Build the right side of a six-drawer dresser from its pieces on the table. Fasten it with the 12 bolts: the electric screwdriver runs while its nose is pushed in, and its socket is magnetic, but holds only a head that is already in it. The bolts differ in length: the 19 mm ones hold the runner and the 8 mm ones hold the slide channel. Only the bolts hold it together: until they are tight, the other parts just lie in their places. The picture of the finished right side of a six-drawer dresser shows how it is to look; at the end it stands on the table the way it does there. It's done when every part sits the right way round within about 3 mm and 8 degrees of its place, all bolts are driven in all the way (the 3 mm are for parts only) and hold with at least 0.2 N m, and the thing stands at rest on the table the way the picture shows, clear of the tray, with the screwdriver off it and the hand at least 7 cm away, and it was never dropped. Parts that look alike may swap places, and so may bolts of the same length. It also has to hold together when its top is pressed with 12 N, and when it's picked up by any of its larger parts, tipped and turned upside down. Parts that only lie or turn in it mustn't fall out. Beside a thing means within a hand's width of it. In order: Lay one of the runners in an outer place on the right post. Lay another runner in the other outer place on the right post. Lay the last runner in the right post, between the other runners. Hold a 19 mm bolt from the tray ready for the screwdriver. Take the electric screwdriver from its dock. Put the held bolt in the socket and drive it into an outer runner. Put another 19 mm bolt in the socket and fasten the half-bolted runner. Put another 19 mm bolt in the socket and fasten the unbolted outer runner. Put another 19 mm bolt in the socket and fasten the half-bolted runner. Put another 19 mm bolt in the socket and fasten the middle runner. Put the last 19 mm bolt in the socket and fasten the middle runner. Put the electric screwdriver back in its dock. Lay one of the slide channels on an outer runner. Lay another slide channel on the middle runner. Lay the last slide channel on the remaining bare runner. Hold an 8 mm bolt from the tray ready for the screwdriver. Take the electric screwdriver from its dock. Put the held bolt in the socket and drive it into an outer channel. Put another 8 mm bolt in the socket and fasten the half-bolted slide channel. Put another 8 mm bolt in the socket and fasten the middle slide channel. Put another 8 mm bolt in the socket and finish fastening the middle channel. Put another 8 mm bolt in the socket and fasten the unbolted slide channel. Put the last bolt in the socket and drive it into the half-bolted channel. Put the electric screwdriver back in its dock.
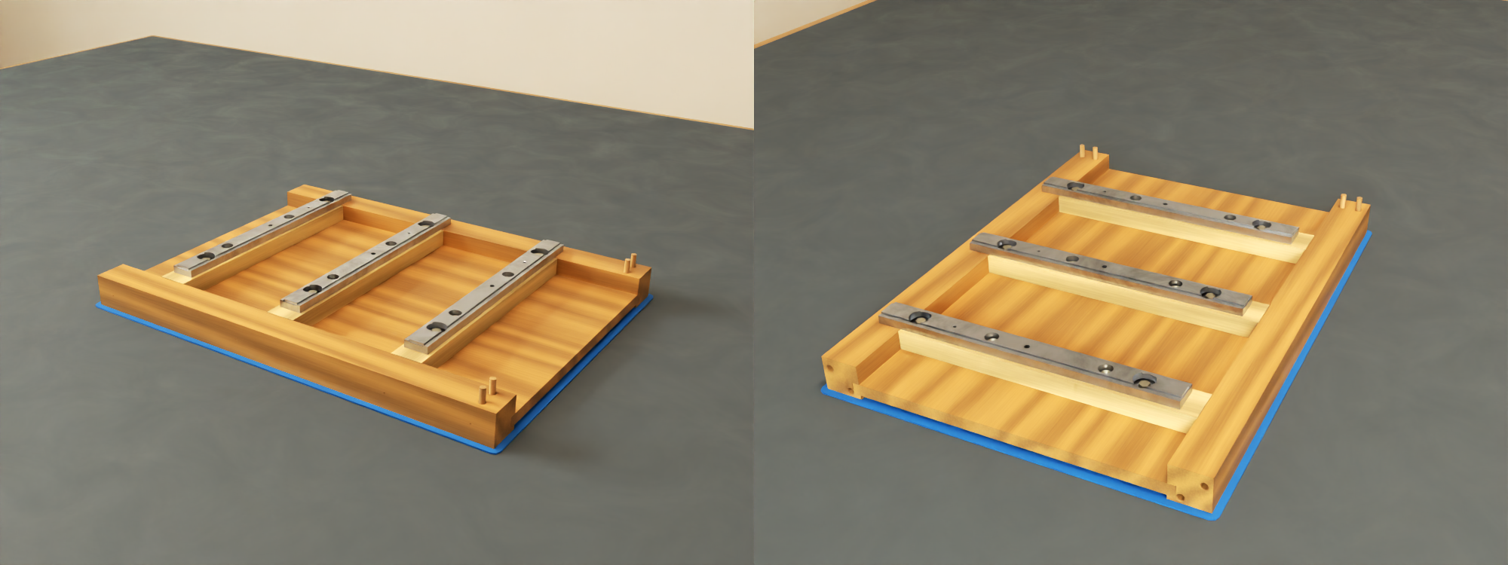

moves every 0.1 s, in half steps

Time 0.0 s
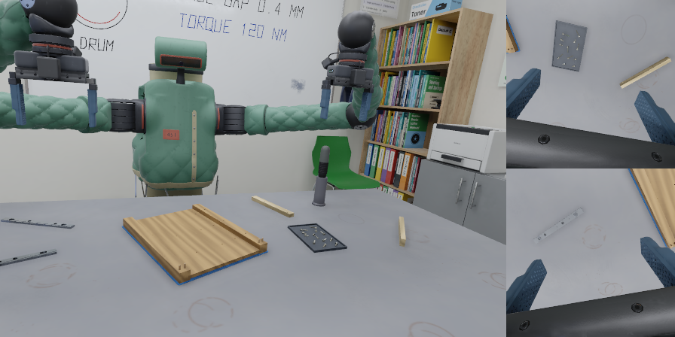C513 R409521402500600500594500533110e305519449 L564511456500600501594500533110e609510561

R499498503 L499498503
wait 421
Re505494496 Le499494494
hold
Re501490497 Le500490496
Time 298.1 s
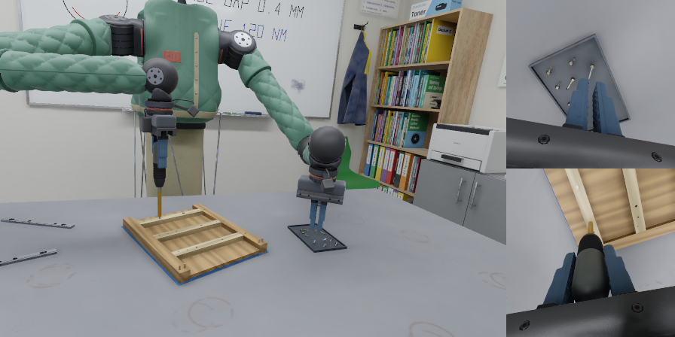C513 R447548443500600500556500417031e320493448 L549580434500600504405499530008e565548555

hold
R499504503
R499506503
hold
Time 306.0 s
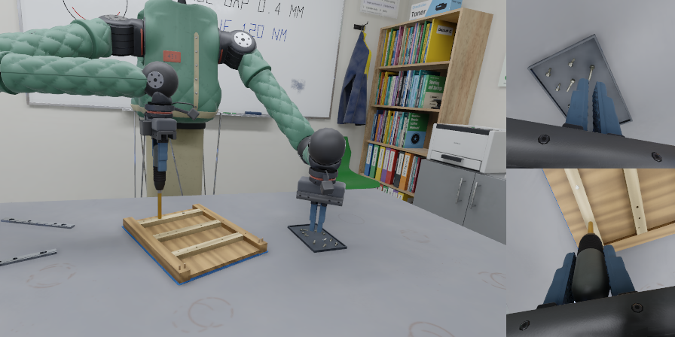C513 R447550443500600500556500417031e321494448 L549582434501600504406499533008e565548555

L500536500500508500500
L497530499
L500522500
L499514503
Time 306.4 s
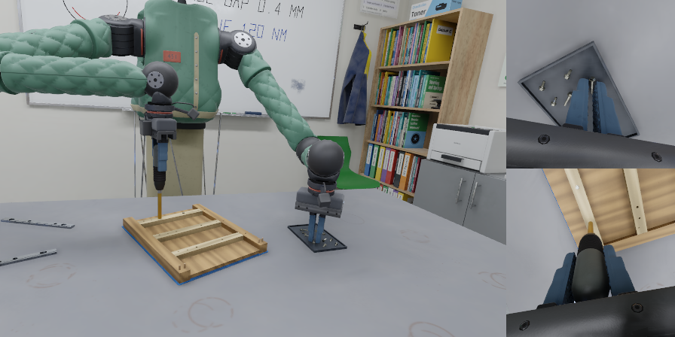C513 R447550443500600500556500417031e321494448 L549588433501600504406499535008e563550556

L499506503
hold
hold
hold
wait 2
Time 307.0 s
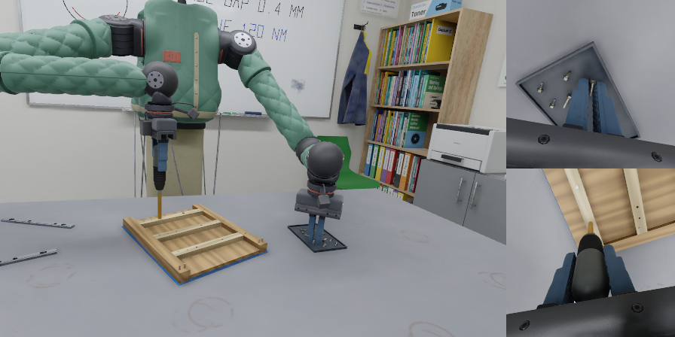C513 R447550443500600500556500417031e321494448 L549589433501600504406499535008e563550556

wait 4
L499498503
hold
hold
hold
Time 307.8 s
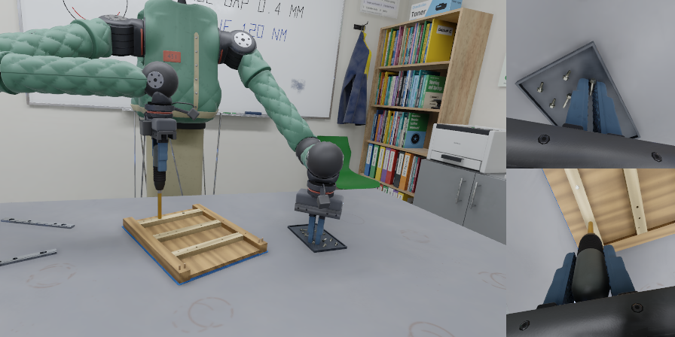C513 R447550443500600500556500417031e321494448 L549589433501600504406499535008e563550556

hold
hold
hold
hold
hold
hold
hold
L501500502
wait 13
L501500502500500500503
L501500502500500500503
L501500502500500500490
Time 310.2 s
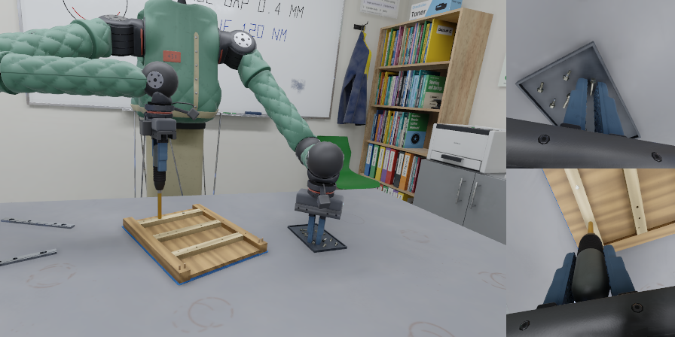C513 R447550443500600500556500417031e321494448 L549589433500600504406499535010e563550556

hold
hold
L499500503
hold
hold
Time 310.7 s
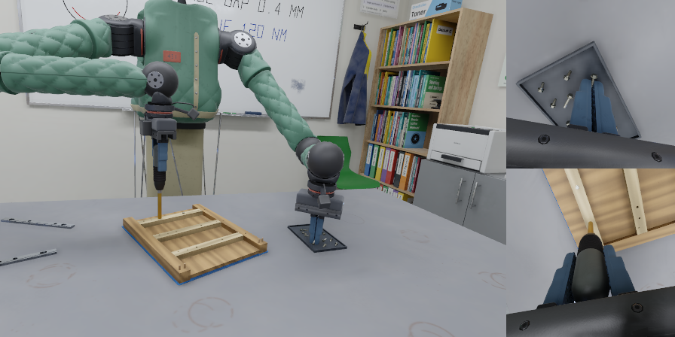C513 R447550443500600500556500417031e321494448 L549589433500600504406499535002e563550556

hold
hold
hold
hold
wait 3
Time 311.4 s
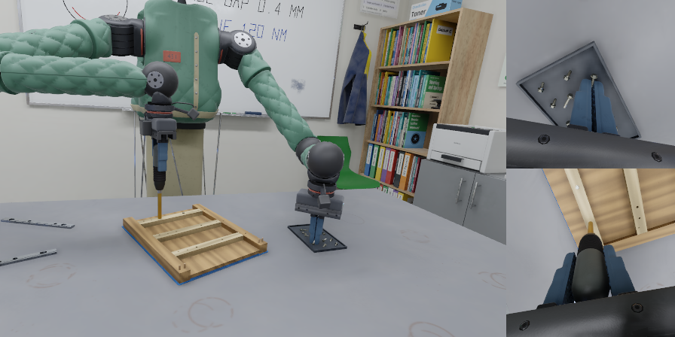C513 R447550443500600500556500417031e321494448 L549589433500600504406499535002e563550556

hold
hold
hold
L499500503502500499514
L499500503502500499507
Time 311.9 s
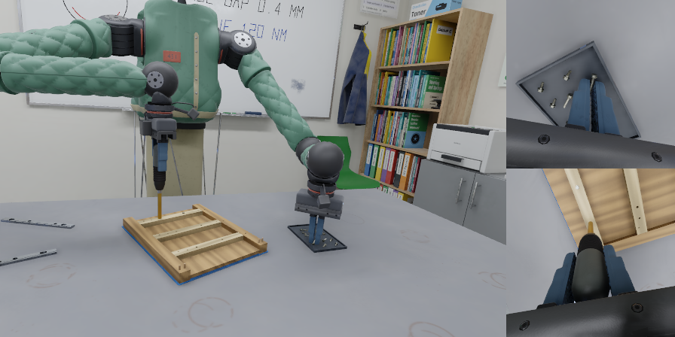C513 R447550443500600500556500417031e321494448 L549589433501600504407499536015e563550556

L499500503500500500500
hold
hold
R499508503 L498496501
L497492499
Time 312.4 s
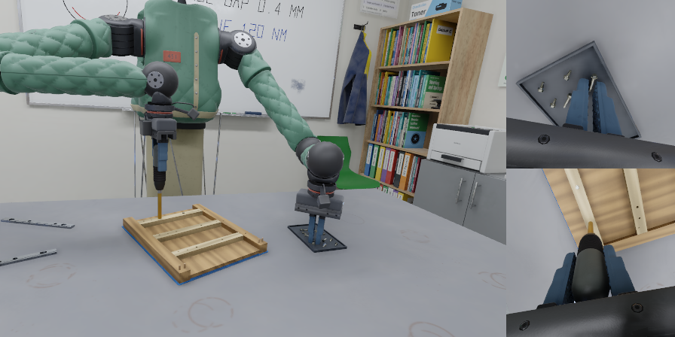C513 R447550443500600500556500417031e321494448 L549589433501600504407499535007e563550556

L498492496
L498496496
L498502501
L499504503
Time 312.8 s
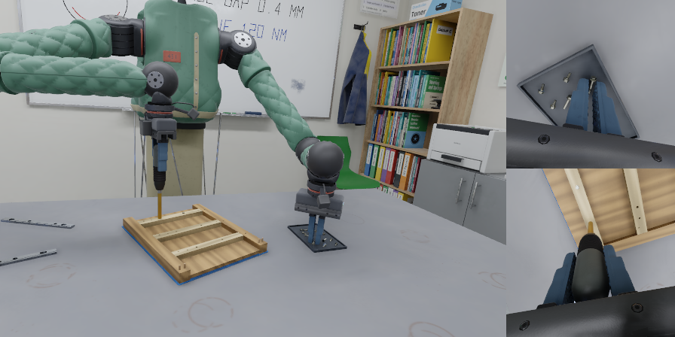C513 R447550443500600500556500417031e321494448 L549589433501600504407499536007e563550555

hold
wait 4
L500500500500500500503
L500500500500500500503
L500500500500500500493
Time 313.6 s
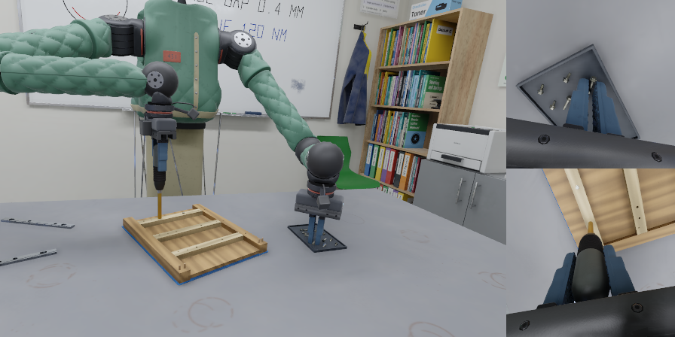C513 R447550443500600500556500417031e321494448 L549589433501600504407499536010e563550555

hold
L499500503
hold
hold
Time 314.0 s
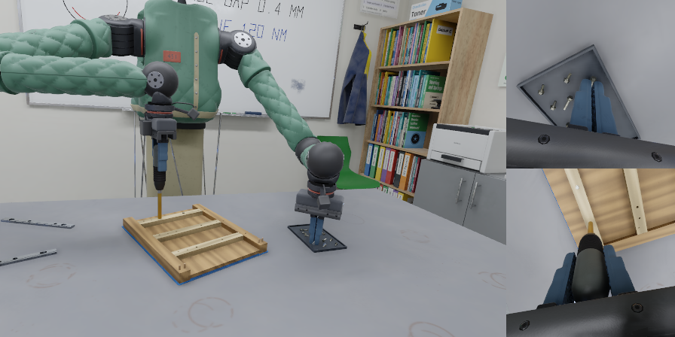C513 R447550443500600500556500417031e321494448 L549589433501600504407499536002e563550555

hold
hold
hold
hold
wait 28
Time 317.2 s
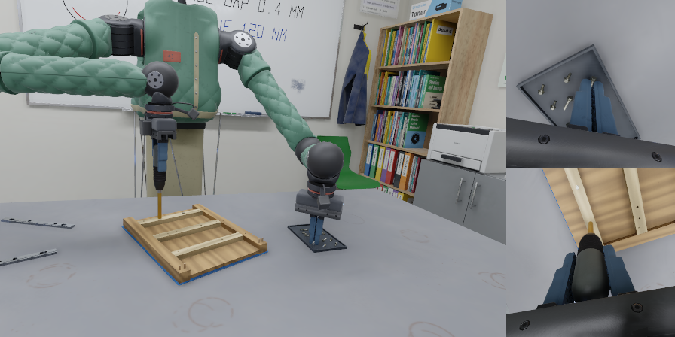C513 R447550443500600500556500417031e321494448 L549589433501600504407499536002e563550555

hold
hold
hold
hold
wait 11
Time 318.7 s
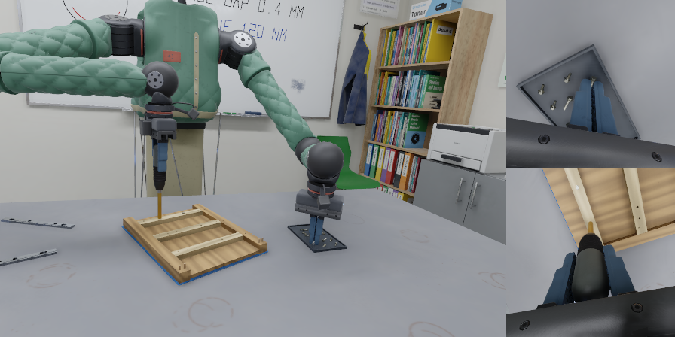C513 R447550443500600500556500417031e321494448 L549589433501600504407499536002e563550555

hold
hold
hold
hold
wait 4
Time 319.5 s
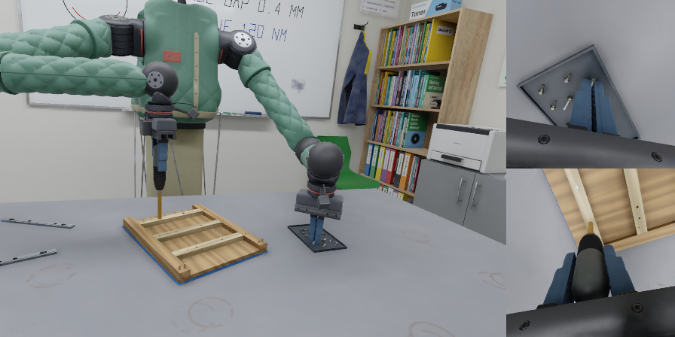C513 R447550443500600500556500417031e321494448 L549589433501600504407499536002e563550555

hold
hold
hold
hold
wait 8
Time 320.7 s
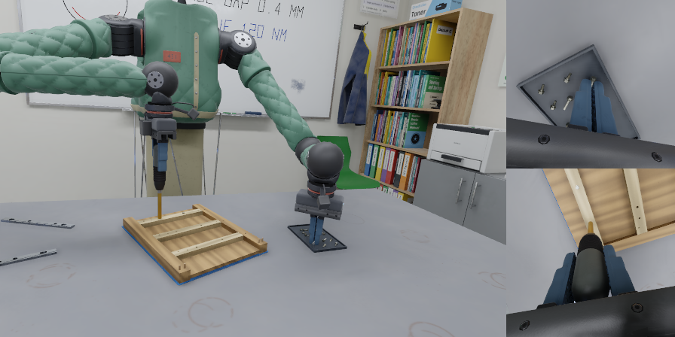C513 R447550443500600500556500417031e321494448 L549589433501600504407499536002e563550555

hold
hold
hold
hold
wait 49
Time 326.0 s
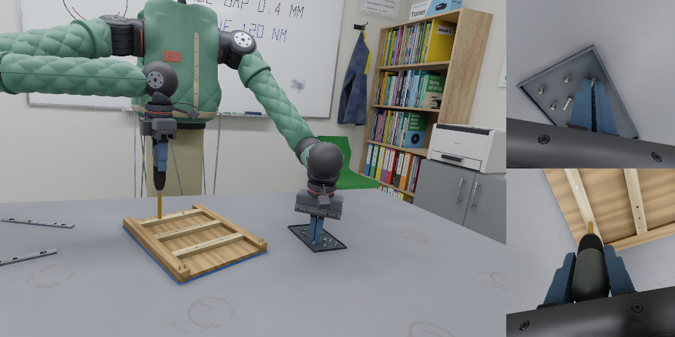C513 R447550443500600500556500417031e321494448 L549589433501600504407499536002e563550555

hold
hold
hold
hold
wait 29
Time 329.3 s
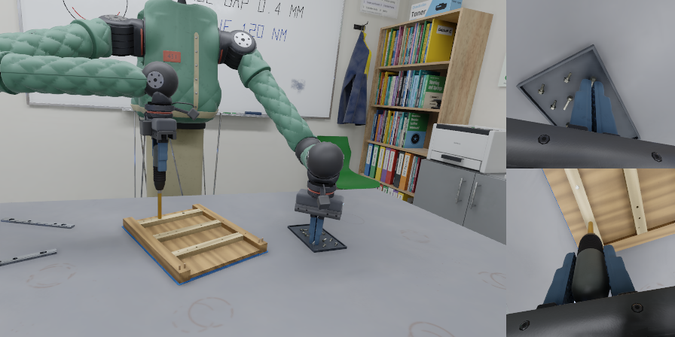C513 R447550443500600500556500417031e321494448 L549589433501600504407499536002e563550555

hold
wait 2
L497482504
L495458503
L493440503503520492500
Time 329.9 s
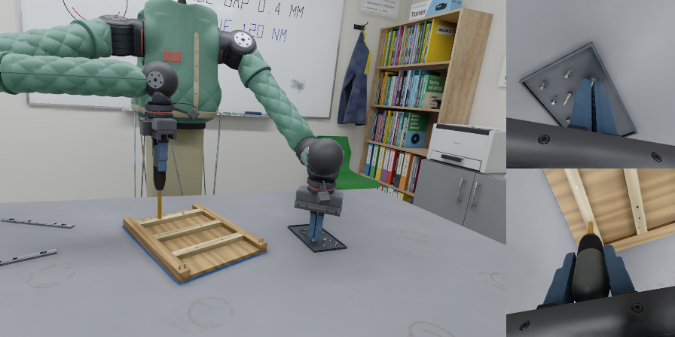C513 R447550443500600500556500417031e321494448 L548585433501600504407499535002e563549555

L489438505506548484500e530458470
L488440508512568479500
L489446510516576477500
L487448510520576477500e532440460
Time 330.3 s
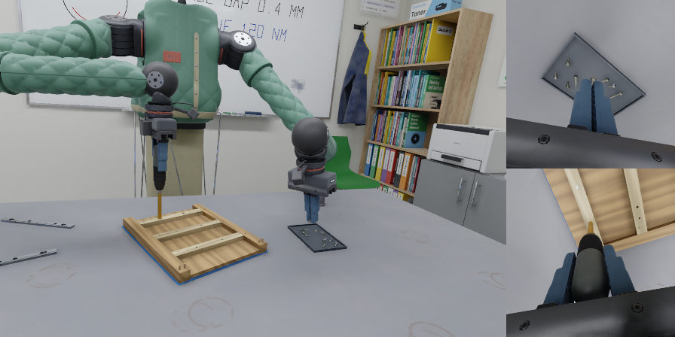C513 R447550443500600500556500417031e321494448 L546573434518598507432507573002e571540550

L486448509523572478500
L489456505521558483500e525440459
L491466504518544487500e525436464
L496480506512524492500
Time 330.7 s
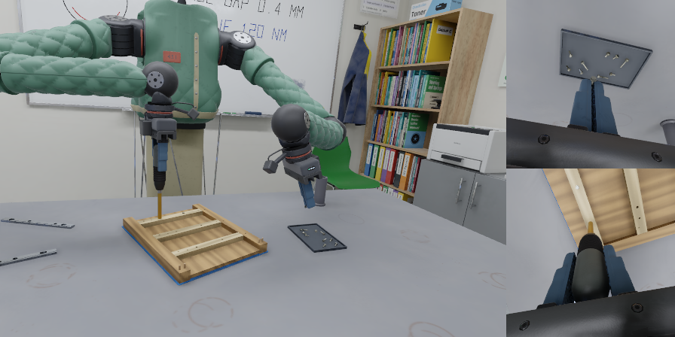C513 R447550443500600500556500417031e321494448 L544565435535593510471501596002e578526544

L500490504e504480485
hold
L500496500
hold
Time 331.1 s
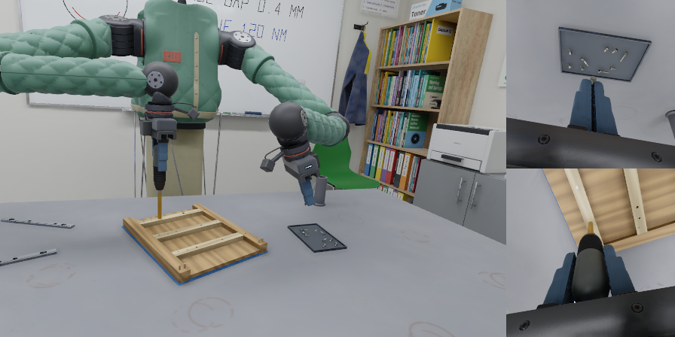C513 R447550443500600500556500417031e321494448 L544564435536593510475499597002e580524543

hold
Le499490489
L498498501500502500500e513468485
Le522450481
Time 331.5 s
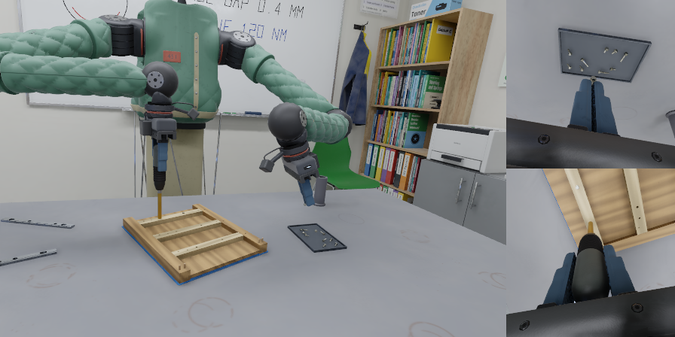C513 R447550443500600500556500417031e321494448 L544564435536593510476499597002e581521542

Le523444478
Le521442479
Le517444479
Le514442478
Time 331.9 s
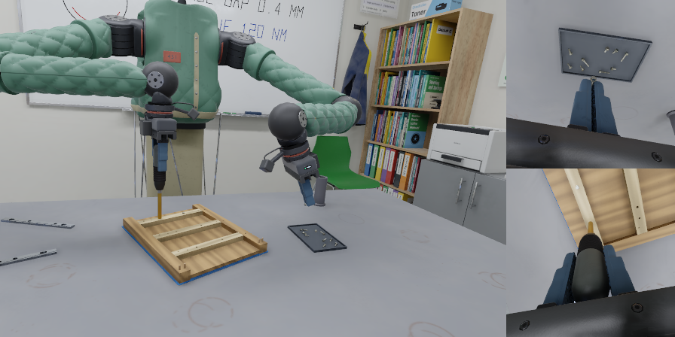C513 R447550443500600500556500417031e321494448 L544564435537593510475499597002e587508539

Le511442477
Le510442475
Le508444474
Le504444476
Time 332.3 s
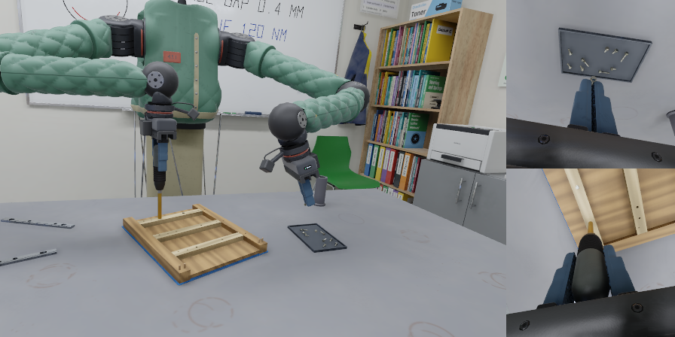C513 R447550443500600500556500417031e321494448 L544564435537593510475499597002e591495536

Re504514505 Le501442475
Le501444473
Le498444472
R498508501 Le495442471
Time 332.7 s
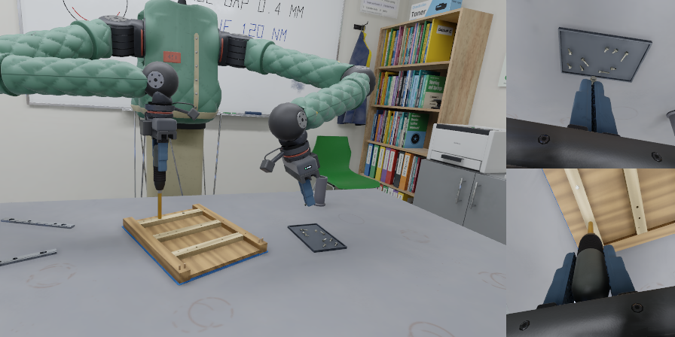C513 R447550443500600500556500417031e321495448 L544564435536593510475499597002e592482532

L498494501e491442471
Le488446470
Le489450472
hold
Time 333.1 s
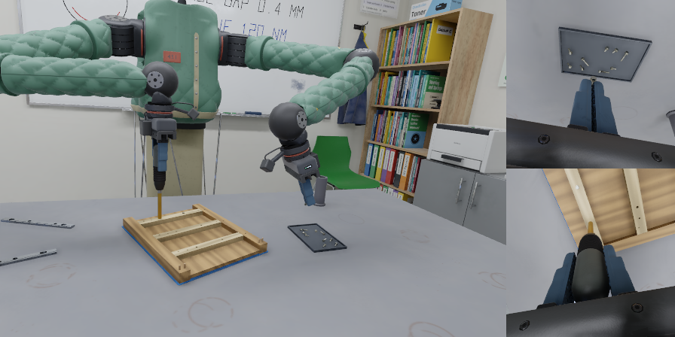C513 R447550443500600500556500417031e321495448 L544564435537593510475499597002e592469528

R498506501
hold
R499506503
hold
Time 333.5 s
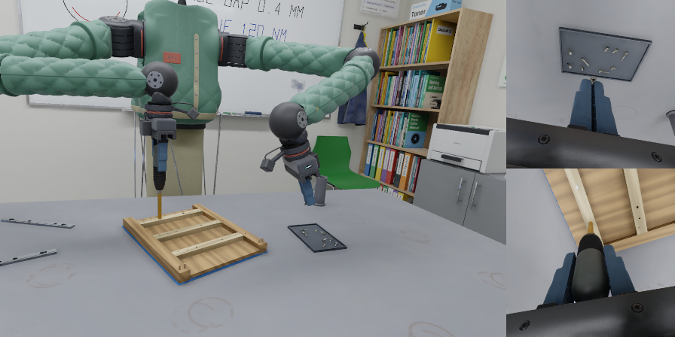C513 R447550443500600500556500417031e320496448 L544564435536593510475499597002e592468528

hold
hold
hold
R499508503
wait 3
R498508501
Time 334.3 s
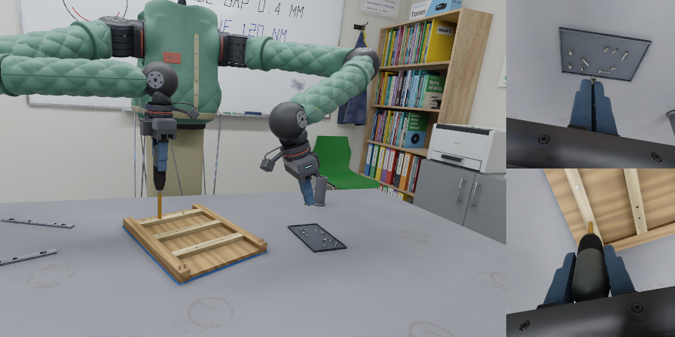C513 R447550443500600500556500417031e321496448 L544564435536593510475499597002e592468527

hold
hold
hold
hold
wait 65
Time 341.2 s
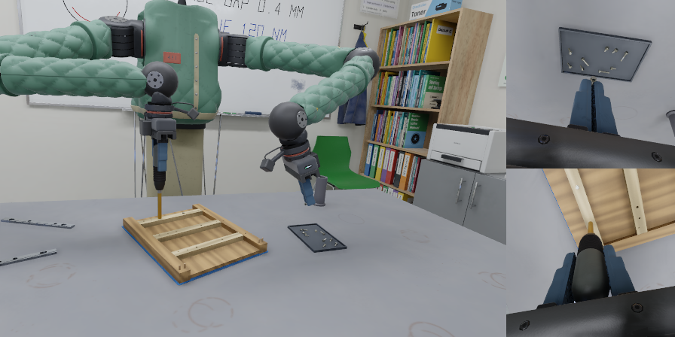C513 R447550443500600500556500417031e320496448 L544564435536593510475499597002e592468527

hold
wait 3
L497498504499500503500
L485498516498500514500
L472500529496500529500e520514533
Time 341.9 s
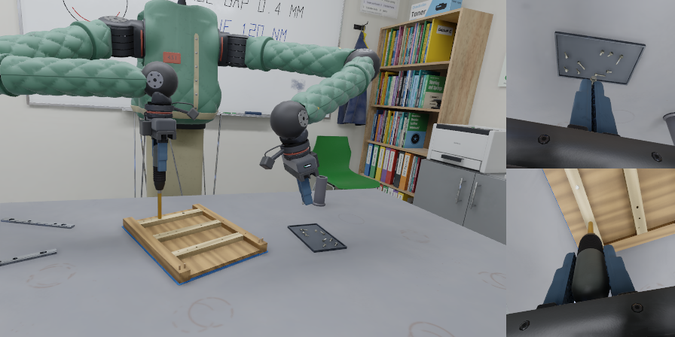C513 R447550443500600500556500417031e320496448 L542564437530595509475498597002e593469529

L462498540493500541500
R499506503 L453494547491502551500
R501494502 L451496550493502554500
R500480500 L450492548491502555500e534532572
